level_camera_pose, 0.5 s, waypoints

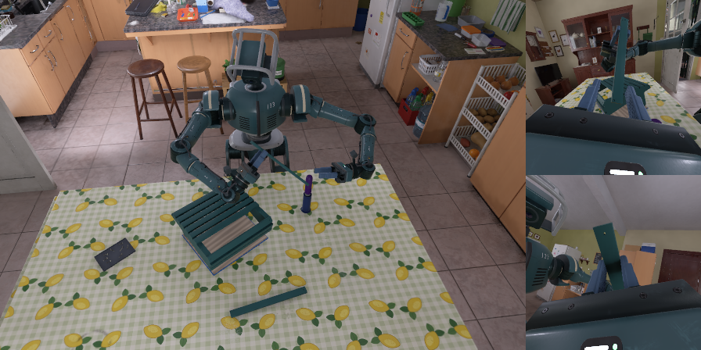R -14 856 1009, 61 -59 53, 33 -42 -85, 25. L 214 968 1007, -98 -11 -19, -21 36 91, 45. Base. Camera 1283, -1 70 72, 100 2 0
R496714502561441553533458415025 L553742502402489481479536591045 B500500500

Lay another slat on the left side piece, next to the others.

R498716505562501578572460443000 L556743503402489482479534592045
